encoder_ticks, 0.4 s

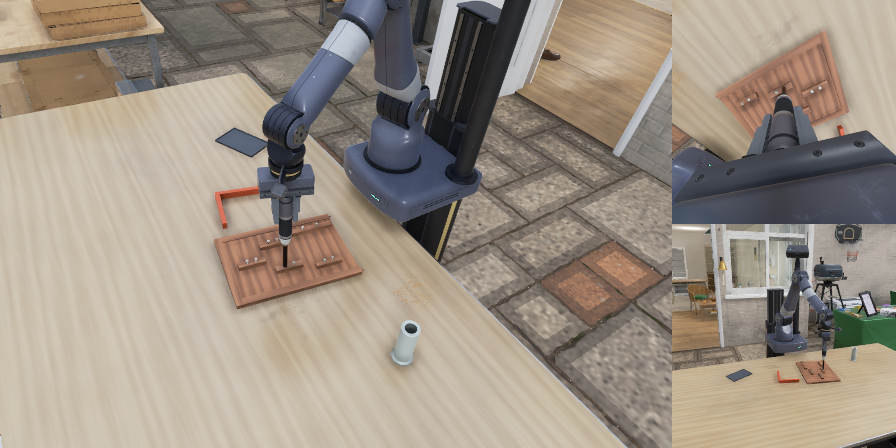R joints -18 33 91 0 56 -52, 472 138 941, 0 1 -100, 94 -34 0, 30. Torso joints 500. Base. Camera 844 817 1641, -44 -59 -68, -84 54 8
1839,2423,3084,2051,2685,1455,30,500,0,0,2048

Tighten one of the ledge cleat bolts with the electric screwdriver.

1839,2428,3086,2051,2679,1455,1,500,0,0,2048
